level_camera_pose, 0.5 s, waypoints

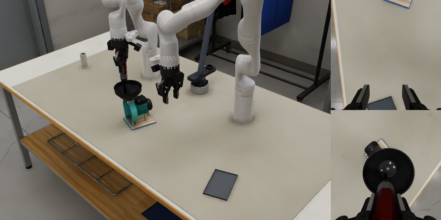R -224 791 1594, 1 100 -1, -26 -1 -97, 30. L -10 815 1360, 0 100 -1, 71 0 70, 51. Camera 1095, -2 54 84, 100 4 0
R444698649501600499474499403030 L497704590500600499571500570051

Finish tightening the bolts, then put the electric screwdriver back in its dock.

R444699649501600499473499404019
